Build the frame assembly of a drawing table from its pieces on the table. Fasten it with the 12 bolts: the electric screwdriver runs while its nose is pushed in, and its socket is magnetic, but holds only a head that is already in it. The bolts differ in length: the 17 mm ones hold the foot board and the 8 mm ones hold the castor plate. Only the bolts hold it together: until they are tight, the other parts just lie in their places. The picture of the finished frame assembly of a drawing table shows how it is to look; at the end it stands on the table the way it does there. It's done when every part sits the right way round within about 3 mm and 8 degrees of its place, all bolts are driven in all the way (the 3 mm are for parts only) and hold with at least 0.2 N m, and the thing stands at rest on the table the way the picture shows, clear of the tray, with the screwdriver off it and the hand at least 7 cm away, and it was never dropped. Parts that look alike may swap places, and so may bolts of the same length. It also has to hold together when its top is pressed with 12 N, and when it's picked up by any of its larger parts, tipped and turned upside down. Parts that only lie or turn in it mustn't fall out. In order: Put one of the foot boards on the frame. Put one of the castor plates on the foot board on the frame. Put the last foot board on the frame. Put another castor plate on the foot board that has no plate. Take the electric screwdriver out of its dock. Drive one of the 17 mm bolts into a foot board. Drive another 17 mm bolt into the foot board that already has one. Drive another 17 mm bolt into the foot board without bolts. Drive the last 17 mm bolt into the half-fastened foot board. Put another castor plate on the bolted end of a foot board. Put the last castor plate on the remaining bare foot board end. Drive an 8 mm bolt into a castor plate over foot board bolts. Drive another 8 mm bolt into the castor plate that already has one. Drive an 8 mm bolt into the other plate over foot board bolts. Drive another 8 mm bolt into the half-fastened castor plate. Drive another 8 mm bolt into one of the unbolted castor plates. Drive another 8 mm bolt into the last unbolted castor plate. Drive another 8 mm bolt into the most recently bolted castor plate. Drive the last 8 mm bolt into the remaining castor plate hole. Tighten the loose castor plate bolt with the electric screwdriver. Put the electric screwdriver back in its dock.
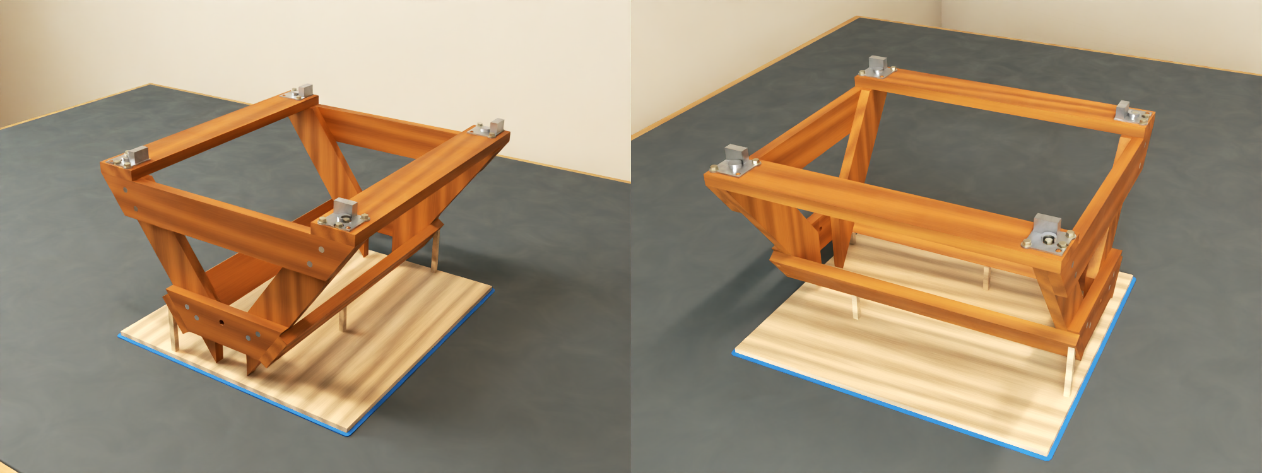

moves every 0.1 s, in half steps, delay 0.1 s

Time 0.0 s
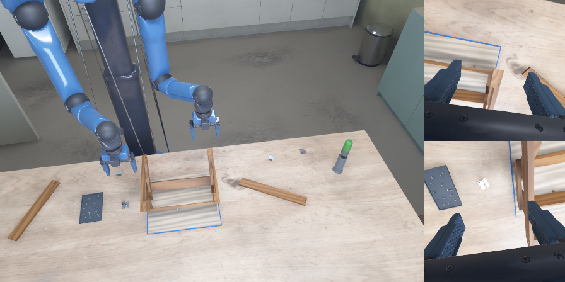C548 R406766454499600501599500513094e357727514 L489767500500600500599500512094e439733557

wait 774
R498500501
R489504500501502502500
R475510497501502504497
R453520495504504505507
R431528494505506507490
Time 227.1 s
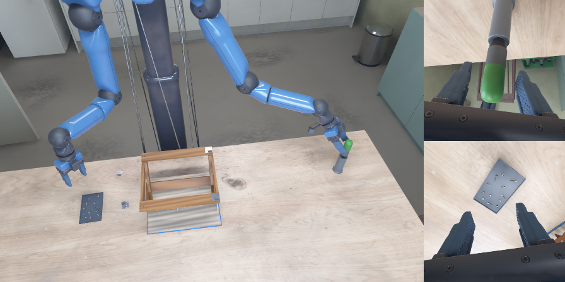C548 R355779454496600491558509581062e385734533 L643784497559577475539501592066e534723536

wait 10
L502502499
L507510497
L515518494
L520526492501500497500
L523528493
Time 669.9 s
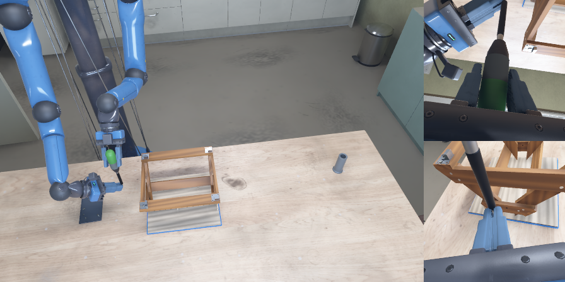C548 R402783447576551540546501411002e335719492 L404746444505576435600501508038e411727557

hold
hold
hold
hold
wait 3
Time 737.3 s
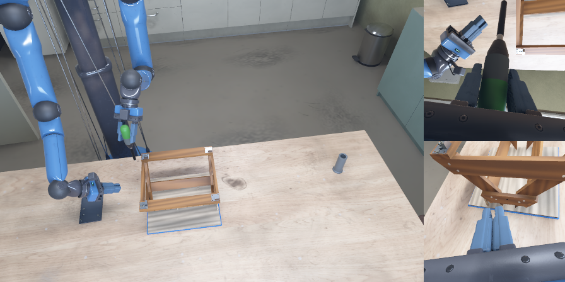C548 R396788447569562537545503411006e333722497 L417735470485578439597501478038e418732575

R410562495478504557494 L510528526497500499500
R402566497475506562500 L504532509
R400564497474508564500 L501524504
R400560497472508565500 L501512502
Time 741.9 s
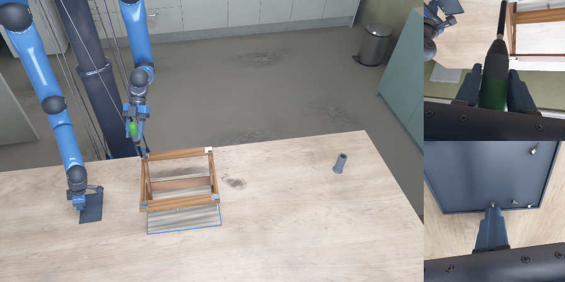C548 R347822446476597492530500404000e331730516 L419741475486577437597500478038e417733582

hold
hold
hold
hold
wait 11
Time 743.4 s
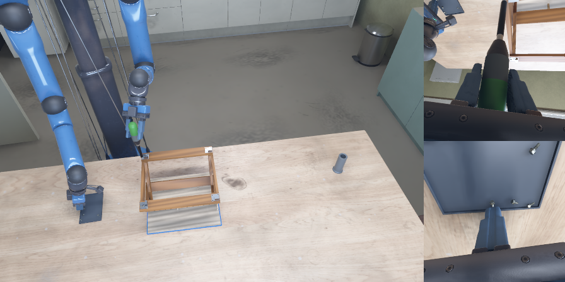C548 R347822446476597492530500404000e331730516 L419741475486577437597500478038e417733582

hold
hold
hold
hold
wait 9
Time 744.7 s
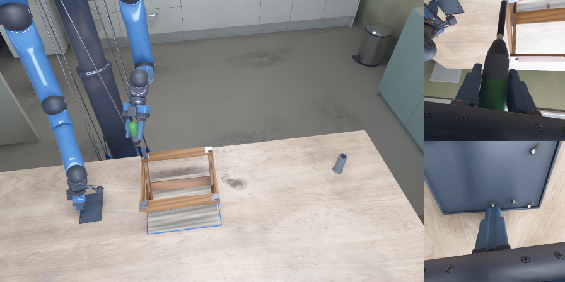C548 R347822446476597492530500404000e331730516 L419741475486577437597500478038e417733582

R498502501 L498502501
R497504499 L497504499
R499504498 L498502501
R504504500 L499500503
R510502504 L501502502
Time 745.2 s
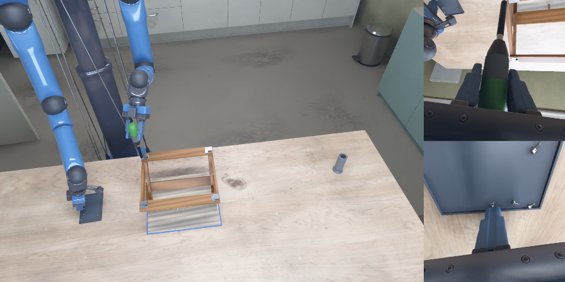C548 R347824446476597492530500404000e332729515 L419742475486576437597500478038e417733582

R516500507 L500502500
R517500506 L501502502
R517500504
R510500503 L500502500
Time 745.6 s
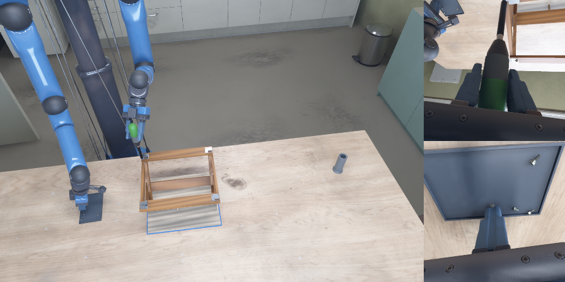C548 R350824446475597492530500404000e333729514 L419743475486577437597500477038e417733583

R501498502 L498502501
R496496500
R493494499500500500514
R493492499500500500508 L500500500
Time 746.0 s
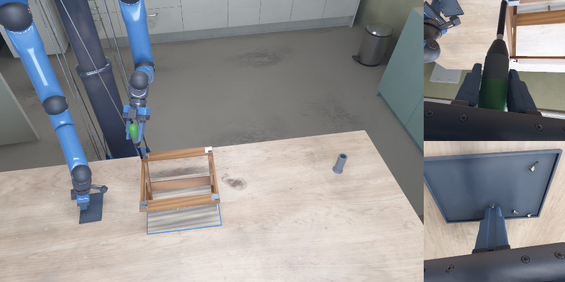C548 R350823446476597492530500404000e333729515 L419743475486577437597500478038e417733583

R494490500
R496492500
R497496499
hold
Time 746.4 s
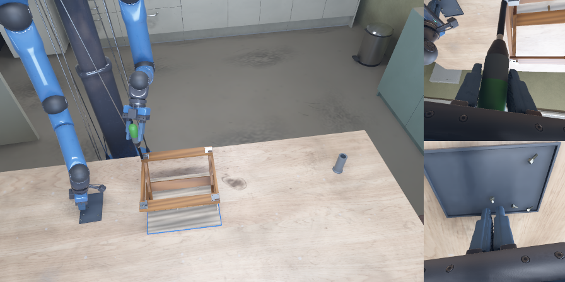C548 R349822446476597492530500404012e332730516 L419744475486577437597500478038e417733583

R500498500
hold
hold
hold
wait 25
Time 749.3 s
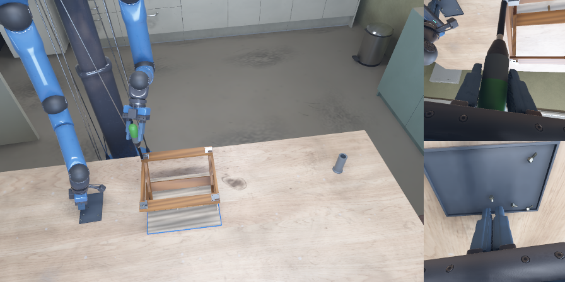C548 R349821446476597492530500404006e332730516 L419744475486577437597500478038e417733583

hold
hold
hold
hold
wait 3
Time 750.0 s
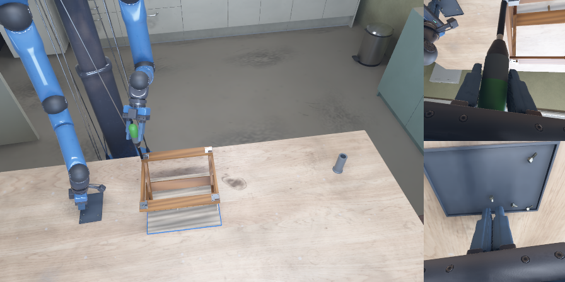C548 R349821446476597492530500404006e332730516 L419744475486577437597500478038e417733583

hold
hold
hold
hold
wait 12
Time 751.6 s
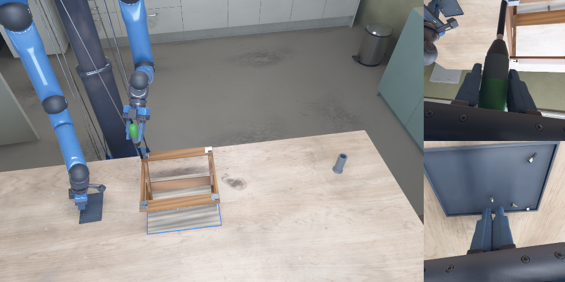C548 R349821446476597492530500404006e332730516 L419744475486577437597500478038e417733583

hold
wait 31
L498502501
L498508501
L498514501
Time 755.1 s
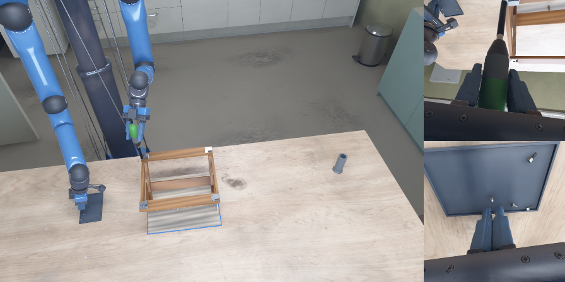C548 R349821446476597492530500404006e332730516 L419744475486576437597499478038e417733583

hold
L500508500
L500508500501500502500
hold
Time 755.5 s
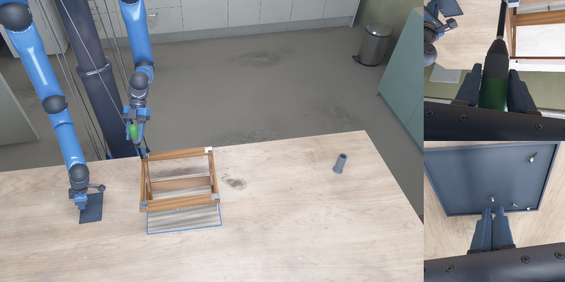C548 R349821446476597492530500404006e332730516 L419744475486576437597499478038e417733584

hold
L499508498
R502502499500504500500
R503504501500508500500
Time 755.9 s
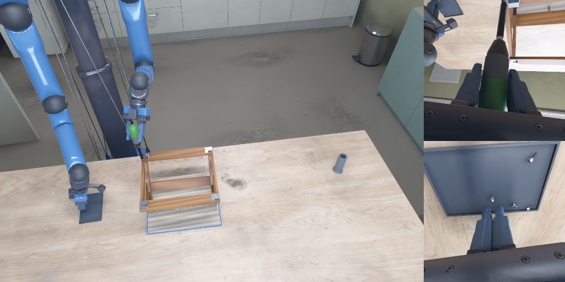C548 R349822446475597492528499404006e332729516 L419745475486576437597499478038e417733584

R505506502500510500500
R505506502503508501500 L500508500
hold
R500500500500502500500
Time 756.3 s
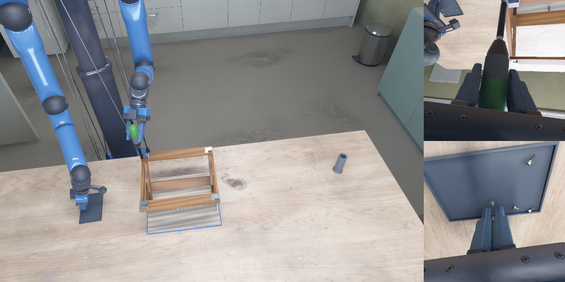C548 R350822447475597494523501403006e333729514 L419745475486576437597500478038e417733584

hold
hold
hold
hold
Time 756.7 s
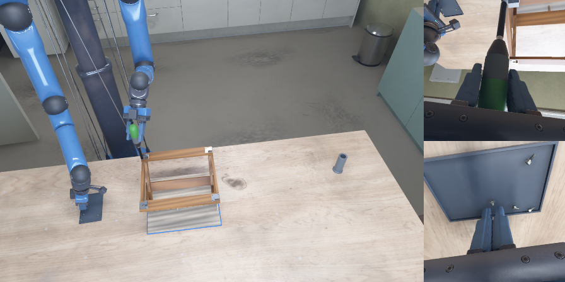C548 R350822447475597494523500403006e333729514 L419745475486576437597500478038e417733584

L499508498
hold
L500508500
hold
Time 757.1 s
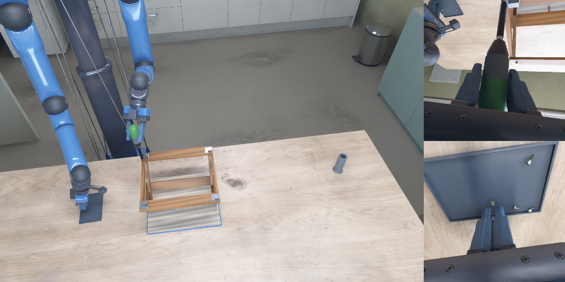C548 R350822447475597494523500403006e333729514 L419745475486576437597500478038e417733584

hold
hold
hold
L499508498
